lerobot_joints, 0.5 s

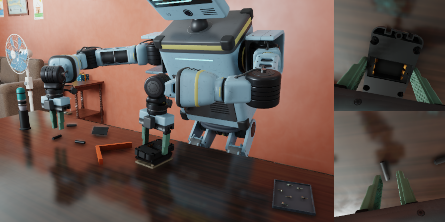R joints 111 66 -88 94 -94 83 -159, 516 -428 54, 0 0 -100, -12 99 0, 26. L joints 109 21 -88 99 -99 85 -107, 480 34 51, -1 -8 -100, 8 99 -8, 74. Torso joints 355. Base. Camera 1237 604 414, -80 -55 -25, -57 82 -1
{"right_j1.pos": 111.4, "right_j2.pos": 66.1, "right_j3.pos": -88.4, "right_j4.pos": 93.9, "right_j5.pos": -94.5, "right_j6.pos": 83.5, "right_j7.pos": -158.9, "right_grip.pos": 24, "left_j1.pos": 109.3, "left_j2.pos": 21.4, "left_j3.pos": -87.5, "left_j4.pos": 99.4, "left_j5.pos": -99.3, "left_j6.pos": 85.4, "left_j7.pos": -107.1, "left_grip.pos": 67, "t1.pos": 354.5, "forward.pos": 0.0, "left.pos": 0.0, "turn_left.pos": 0.0}

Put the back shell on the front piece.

{"right_j1.pos": 111.4, "right_j2.pos": 66.2, "right_j3.pos": -88.4, "right_j4.pos": 94.0, "right_j5.pos": -94.5, "right_j6.pos": 83.5, "right_j7.pos": -158.9, "right_grip.pos": 24, "left_j1.pos": 109.0, "left_j2.pos": 21.5, "left_j3.pos": -87.7, "left_j4.pos": 99.3, "left_j5.pos": -99.7, "left_j6.pos": 85.0, "left_j7.pos": -107.3, "left_grip.pos": 58, "t1.pos": 354.6, "forward.pos": 0.0, "left.pos": 0.0, "turn_left.pos": 0.0}
